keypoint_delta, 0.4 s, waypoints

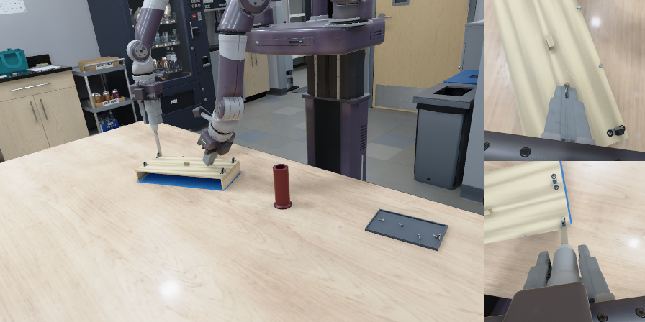R -331 316 1177, 1 100 -1, -92 1 38, 35. L -145 417 1028, -40 81 44, 74 0 67, 2. Base. Camera 487, -4 39 92, 99 10 0

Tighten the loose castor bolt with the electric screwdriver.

R500502500467501514532500487 L500508499497500497504500503 B500500500
